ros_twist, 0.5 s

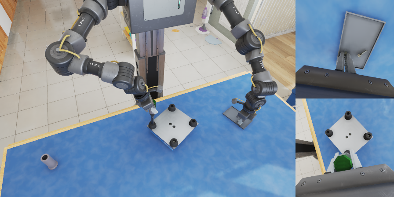R 459 -166 216, 2 42 -91, 100 -4 0, 32. L 574 340 15, 0 0 -100, -34 94 0, 5. Base. Camera 981 -349 929, -63 18 -75, 31 95 -2

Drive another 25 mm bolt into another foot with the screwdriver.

right_twist: {linear: {x: -0.004, y: -0.001, z: -0.004}, angular: {x: 0.00, y: 0.00, z: 0.00}}
right_gripper: {position: 0.000}
left_twist: {linear: {x: 0.000, y: -0.001, z: 0.000}, angular: {x: 0.00, y: 0.00, z: 0.00}}
left_gripper: {position: 0.006}
cmd_vel: {linear: {x: 0.000, y: 0.000}, angular: {z: 0.000}}
